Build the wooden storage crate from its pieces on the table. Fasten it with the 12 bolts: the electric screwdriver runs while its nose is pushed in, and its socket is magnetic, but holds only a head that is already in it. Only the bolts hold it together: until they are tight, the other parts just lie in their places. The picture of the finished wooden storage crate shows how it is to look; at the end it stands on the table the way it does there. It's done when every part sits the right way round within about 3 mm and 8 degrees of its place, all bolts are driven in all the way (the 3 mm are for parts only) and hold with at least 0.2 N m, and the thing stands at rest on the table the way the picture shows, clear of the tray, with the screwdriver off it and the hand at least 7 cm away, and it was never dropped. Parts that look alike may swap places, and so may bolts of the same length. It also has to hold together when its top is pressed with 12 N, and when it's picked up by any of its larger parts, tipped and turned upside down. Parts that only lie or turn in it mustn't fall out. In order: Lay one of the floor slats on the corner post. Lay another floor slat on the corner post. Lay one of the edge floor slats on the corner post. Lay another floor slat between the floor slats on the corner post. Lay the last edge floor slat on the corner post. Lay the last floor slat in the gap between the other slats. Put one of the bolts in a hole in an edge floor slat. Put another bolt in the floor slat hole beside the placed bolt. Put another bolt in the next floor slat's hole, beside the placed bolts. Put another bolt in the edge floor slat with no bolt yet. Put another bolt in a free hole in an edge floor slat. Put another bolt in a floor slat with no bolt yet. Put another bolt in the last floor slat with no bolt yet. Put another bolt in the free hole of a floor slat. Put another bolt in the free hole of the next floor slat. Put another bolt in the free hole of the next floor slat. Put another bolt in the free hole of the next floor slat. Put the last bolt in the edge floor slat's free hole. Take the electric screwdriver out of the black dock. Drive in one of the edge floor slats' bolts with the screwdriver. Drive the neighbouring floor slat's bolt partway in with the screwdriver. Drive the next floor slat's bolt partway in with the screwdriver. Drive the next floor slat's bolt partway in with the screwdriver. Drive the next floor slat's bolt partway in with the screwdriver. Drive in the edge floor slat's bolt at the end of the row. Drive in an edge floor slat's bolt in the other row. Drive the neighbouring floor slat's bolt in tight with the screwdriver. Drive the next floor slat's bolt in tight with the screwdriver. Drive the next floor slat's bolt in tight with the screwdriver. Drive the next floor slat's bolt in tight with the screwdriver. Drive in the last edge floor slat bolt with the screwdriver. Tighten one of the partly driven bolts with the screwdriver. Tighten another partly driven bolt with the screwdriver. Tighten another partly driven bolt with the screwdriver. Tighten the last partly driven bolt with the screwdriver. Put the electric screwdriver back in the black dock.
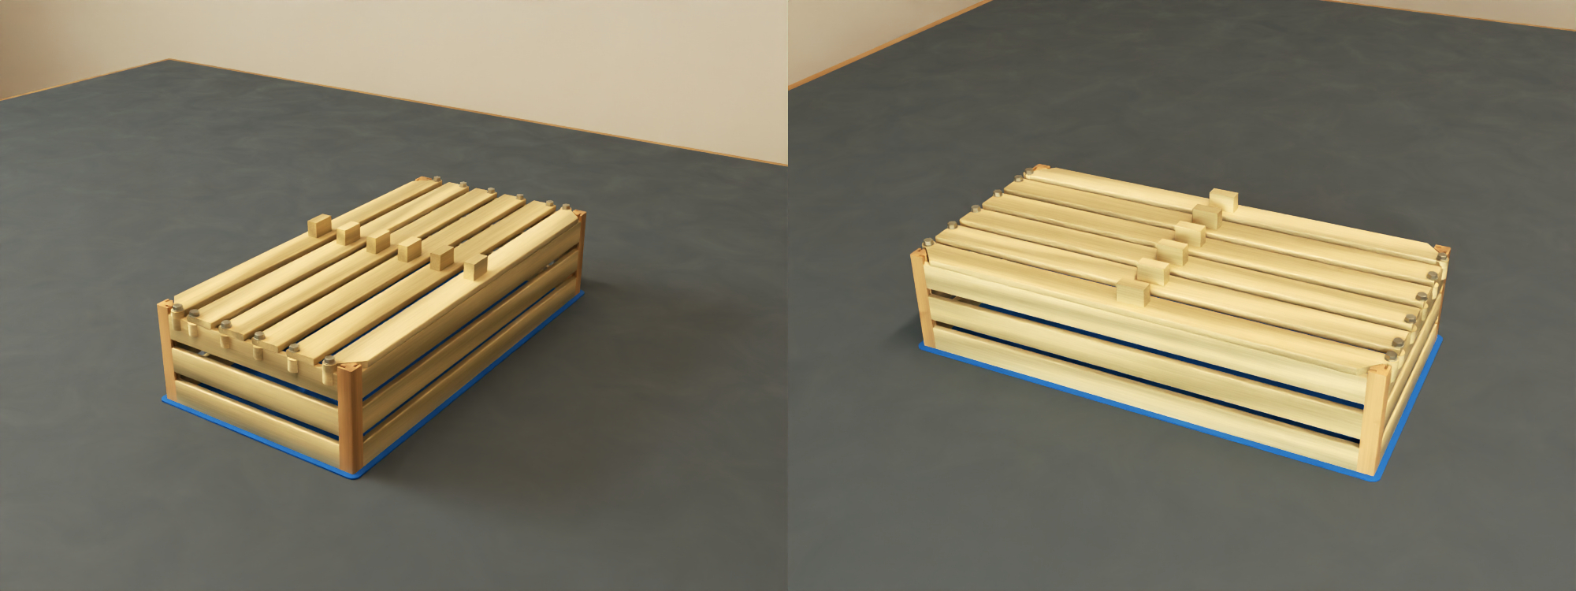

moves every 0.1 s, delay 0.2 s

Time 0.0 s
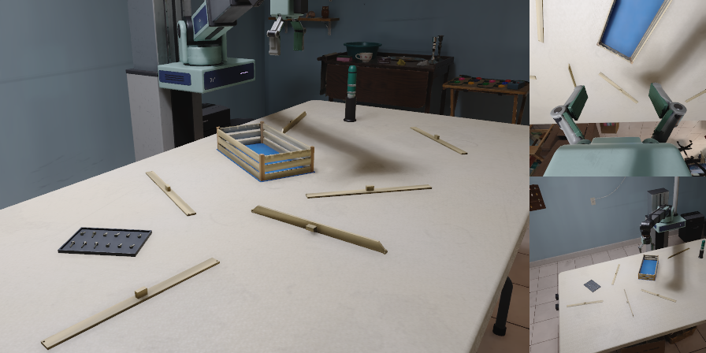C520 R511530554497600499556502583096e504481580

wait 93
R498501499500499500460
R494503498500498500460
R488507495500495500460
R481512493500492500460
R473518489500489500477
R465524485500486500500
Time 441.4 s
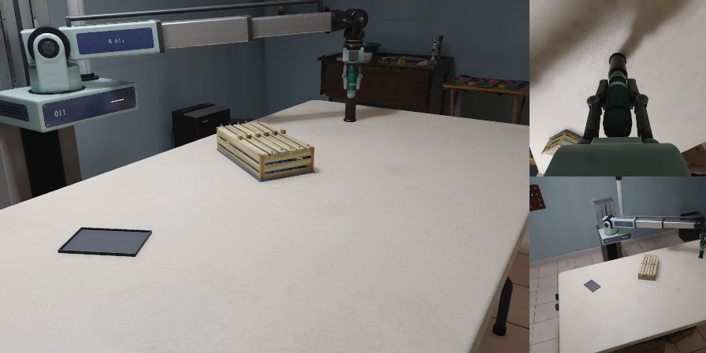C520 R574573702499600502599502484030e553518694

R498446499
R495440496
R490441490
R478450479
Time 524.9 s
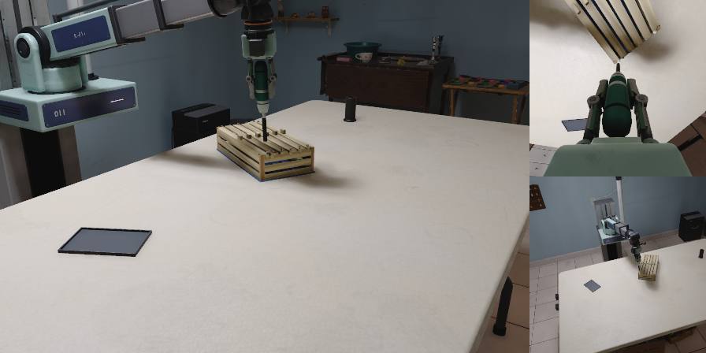C520 R495552546501600509599500485030e475501554

R508509503498500506500
R506507503498500504500
R503505501
R501503501500500501500
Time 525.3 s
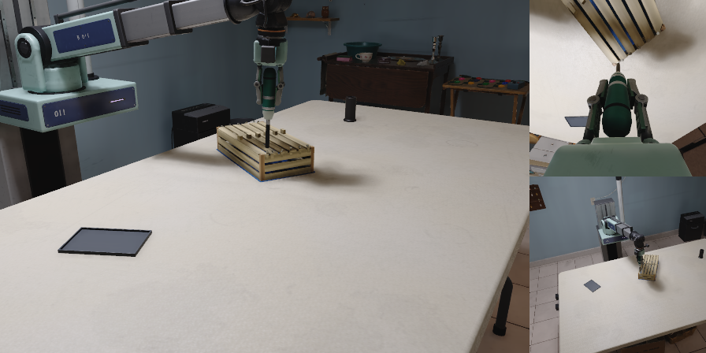C520 R498555548493600506599508485030e482504556

hold
hold
hold
hold
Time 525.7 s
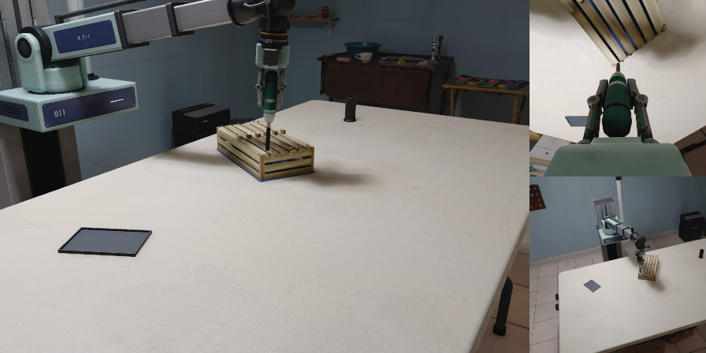C520 R499556548492600506598509485030e483505557

R500500500
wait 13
R499500500
R499502500
R499503500
R500504500
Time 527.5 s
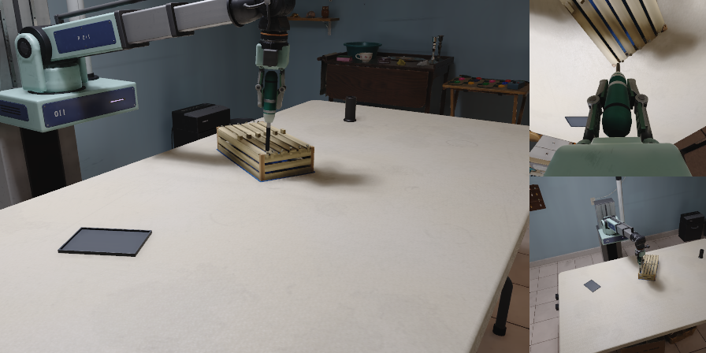C520 R498557548492600506598509485030e483506557

R500505500
hold
hold
hold
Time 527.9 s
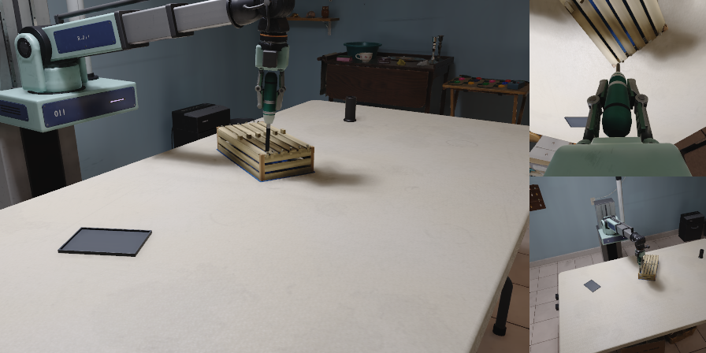C520 R498557548492600506598508485030e483506557

R500501500
R500499500
hold
R500499500
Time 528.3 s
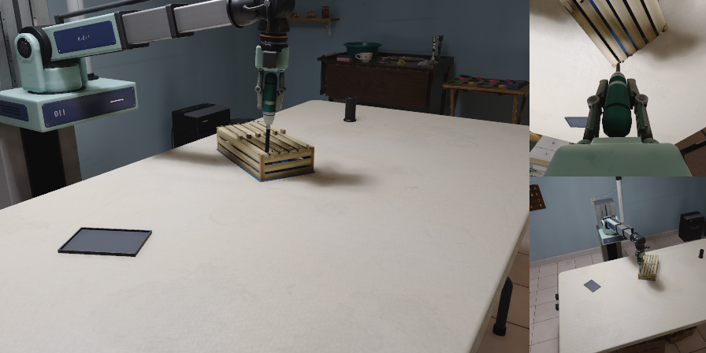C520 R498558548492600506598509485030e483506557

hold
hold
hold
hold
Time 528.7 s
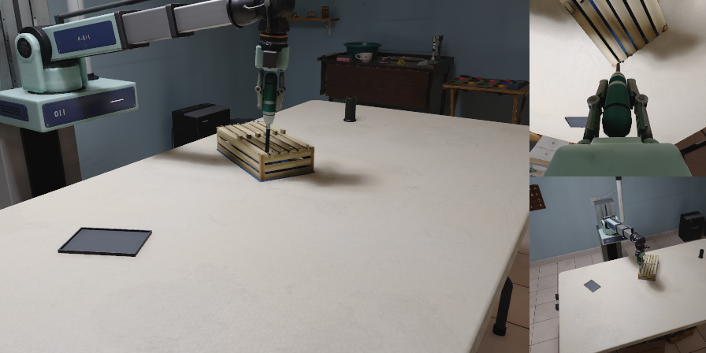C520 R498558548492600506598509485030e483506557

hold
R499499499500500499500
R497499499500500498500
R495499498501500496500
